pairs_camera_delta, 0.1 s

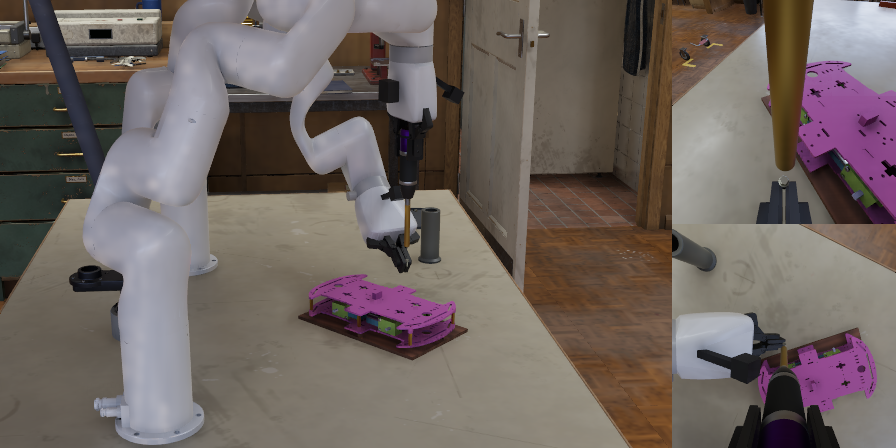R 130 -142 1793, 0 95 31, 48 27 -84, 31. L 122 64 1885, 31 76 -58, -93 11 -34, 2. Camera 709, 0 -95 -30

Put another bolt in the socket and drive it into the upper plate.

R: position x=+1 y=+12 z=+4 rotation rx=-0.1 ry=+0.0 rz=+0.1 grip=-12 | L: position x=+0 y=+0 z=+0 grip=-2
